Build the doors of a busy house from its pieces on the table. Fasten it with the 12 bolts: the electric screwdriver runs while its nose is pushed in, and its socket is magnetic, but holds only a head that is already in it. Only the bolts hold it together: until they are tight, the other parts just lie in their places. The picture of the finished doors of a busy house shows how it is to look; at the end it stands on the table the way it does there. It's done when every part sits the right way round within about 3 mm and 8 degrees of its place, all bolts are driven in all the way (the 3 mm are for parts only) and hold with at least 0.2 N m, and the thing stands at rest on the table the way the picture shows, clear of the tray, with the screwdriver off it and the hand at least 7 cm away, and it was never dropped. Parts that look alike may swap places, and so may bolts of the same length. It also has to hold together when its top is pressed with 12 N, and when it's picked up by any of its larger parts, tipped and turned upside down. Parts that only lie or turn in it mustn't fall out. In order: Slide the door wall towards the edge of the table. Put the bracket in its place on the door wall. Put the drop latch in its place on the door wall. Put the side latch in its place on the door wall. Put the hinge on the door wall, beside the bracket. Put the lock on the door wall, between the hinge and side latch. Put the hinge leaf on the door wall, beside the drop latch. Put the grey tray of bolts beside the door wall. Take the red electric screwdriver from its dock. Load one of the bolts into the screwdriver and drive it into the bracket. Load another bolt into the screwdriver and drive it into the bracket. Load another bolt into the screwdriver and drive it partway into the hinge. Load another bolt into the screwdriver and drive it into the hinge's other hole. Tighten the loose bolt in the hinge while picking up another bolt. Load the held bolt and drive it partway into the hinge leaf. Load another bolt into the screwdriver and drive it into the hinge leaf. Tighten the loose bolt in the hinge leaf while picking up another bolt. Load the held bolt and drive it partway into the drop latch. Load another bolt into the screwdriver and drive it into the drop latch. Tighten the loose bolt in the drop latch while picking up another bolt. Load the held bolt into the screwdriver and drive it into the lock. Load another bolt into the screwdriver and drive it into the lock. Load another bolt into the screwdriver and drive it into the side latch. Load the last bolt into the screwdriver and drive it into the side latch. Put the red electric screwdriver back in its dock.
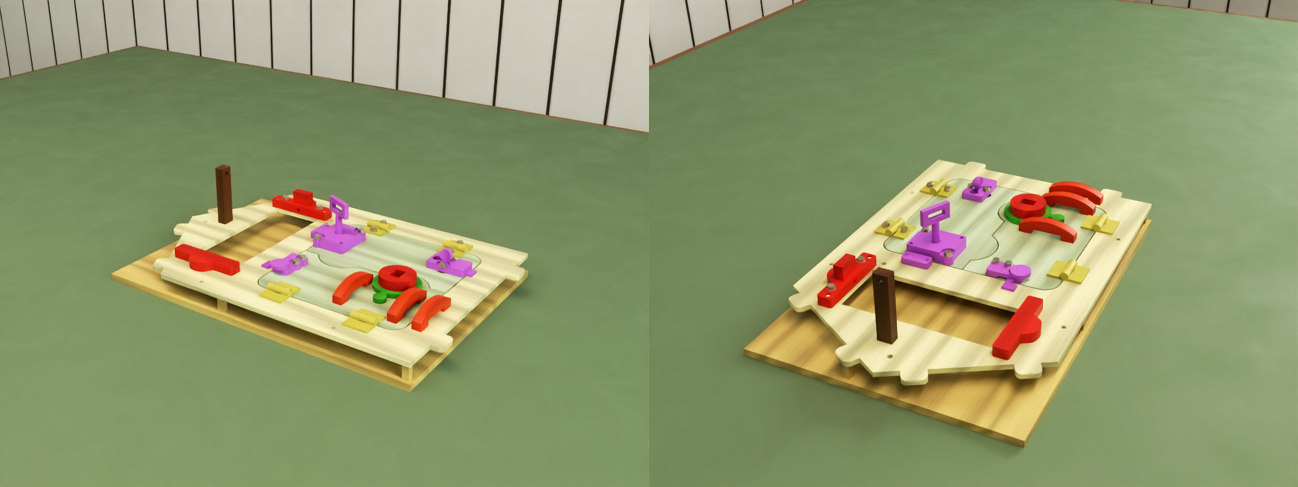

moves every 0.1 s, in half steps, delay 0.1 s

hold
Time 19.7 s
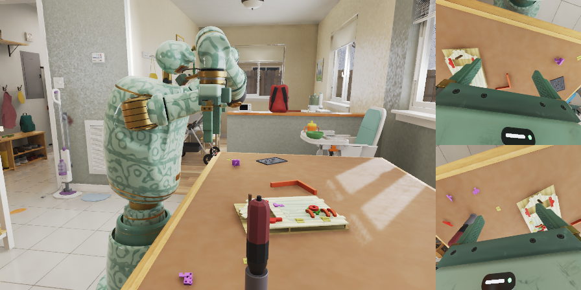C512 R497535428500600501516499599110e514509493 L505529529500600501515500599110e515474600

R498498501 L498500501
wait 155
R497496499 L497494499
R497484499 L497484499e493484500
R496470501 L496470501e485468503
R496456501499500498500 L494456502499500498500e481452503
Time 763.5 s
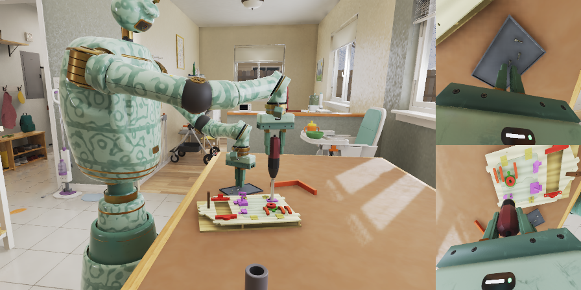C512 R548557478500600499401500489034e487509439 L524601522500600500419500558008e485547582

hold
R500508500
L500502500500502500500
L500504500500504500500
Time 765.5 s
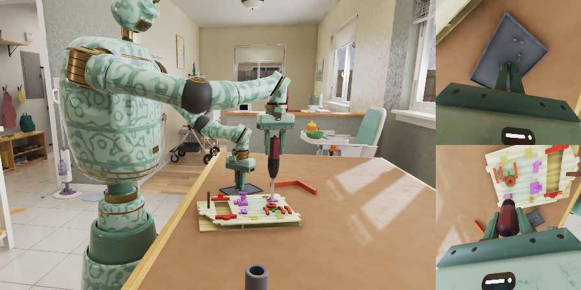C512 R548557478500600499401500489034e487509439 L524605522500600500422500562008e484548582

hold
hold
hold
hold
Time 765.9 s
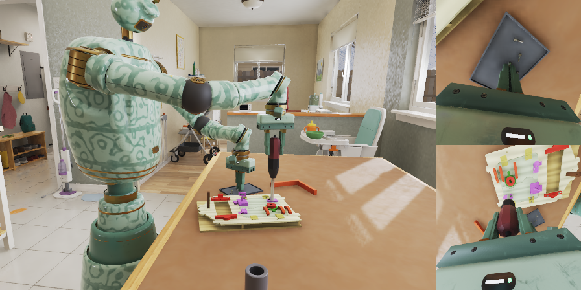C512 R548557478500600499401500489034e487509439 L524605522500600500422500562002e485548582

hold
hold
hold
L500498500
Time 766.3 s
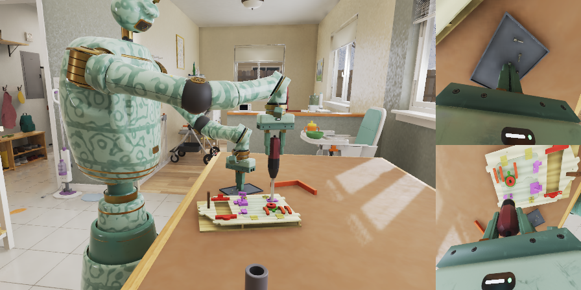C512 R548557478500600499401500489034e487509439 L524605522500600500422500562002e485548582

L498494501
L498482501
L501468502
L503464501
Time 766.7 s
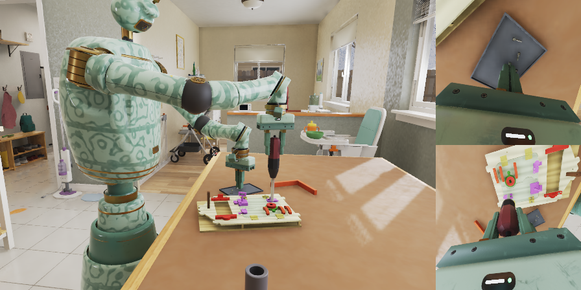C512 R548557478500600499401500489034e487509439 L524602522500600500422500562002e485548583

L501470502
L500480500
hold
hold
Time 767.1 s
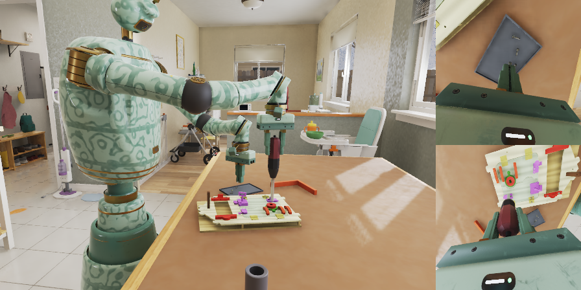C512 R548557478500600499401500489034e487509439 L524597522500600500422500562002e487546584

hold
R497508499
hold
hold
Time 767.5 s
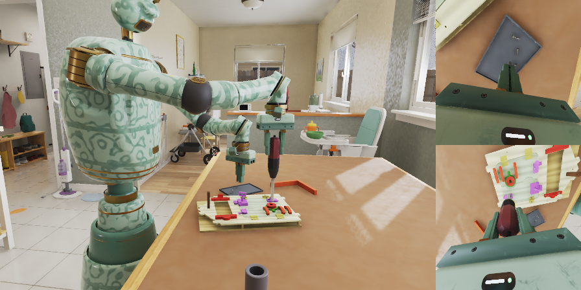C512 R548557478500600498401500489034e487510439 L524597522500600500422500562002e487546584

R499510498
hold
hold
hold
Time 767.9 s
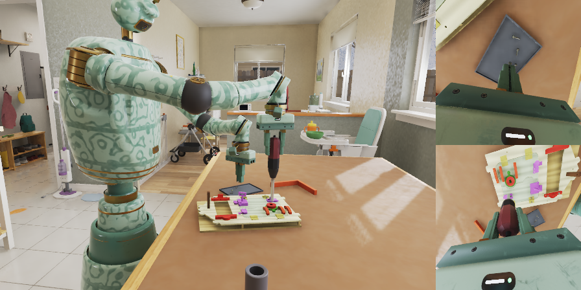C512 R548557478500600499401500489034e487510439 L524597522500600500422500562002e487546584

hold
hold
hold
hold
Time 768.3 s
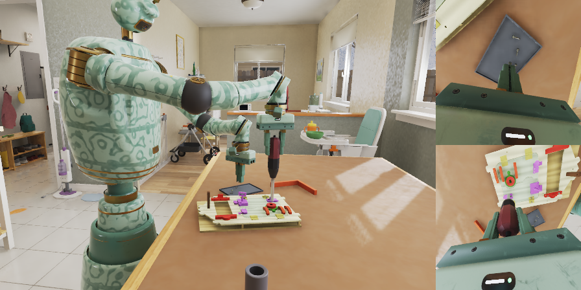C512 R548557478500600499401500489034e487510439 L524597522500600500422500562002e487546584

hold
hold
hold
hold
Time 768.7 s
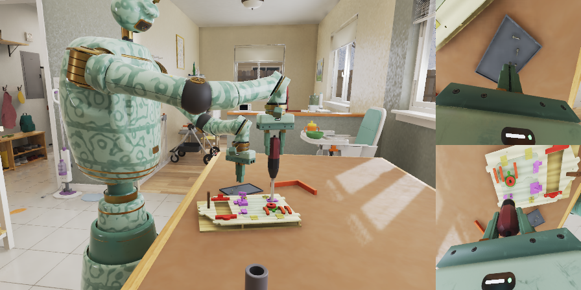C512 R548557478500600499401500489034e487510439 L524597522500600500422500562002e487546584

hold
hold
hold
hold
